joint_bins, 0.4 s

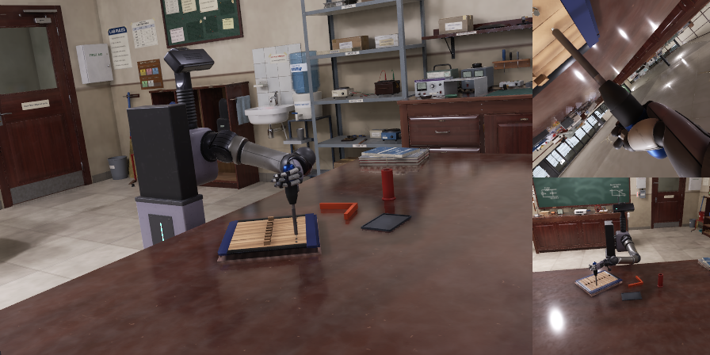R joints 38 66 -65 76 71 -30 -45, -288 -652 189, -94 34 -10, -34 -94 -1, 0, tips 12 50 97, 17 40 99, 4 30 99, -9 39 95. Torso joints 613. Base. Camera -1496 -1586 526, 76 61 -20, 60 -79 -11

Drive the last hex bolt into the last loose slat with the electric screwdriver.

128 128 129 127 127 128 130 0 128 128 128 128 128 128 128 128 128 128 128 128 128 128 128 128
